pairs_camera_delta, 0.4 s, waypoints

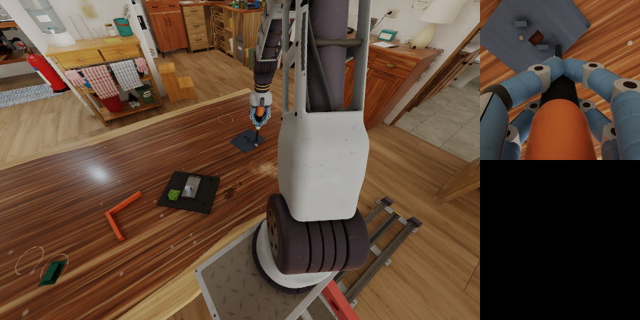R 89 -186 758, 1 65 76, 100 -4 1, 0, tips 20 -3 145, 18 8 146, -18 6 145, -18 -6 146. Base. Head -34 50. Camera 1369, 0 -64 -77

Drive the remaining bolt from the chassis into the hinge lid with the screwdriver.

position x=+0 y=+3 z=+3 thumb thumb_x=-2 thumb_y=+11 thumb_z=-6 index index_x=+0 index_y=-16 index_z=-8 middle middle_x=+0 middle_y=-16 middle_z=-8 ring ring_x=+0 ring_y=+16 ring_z=-8
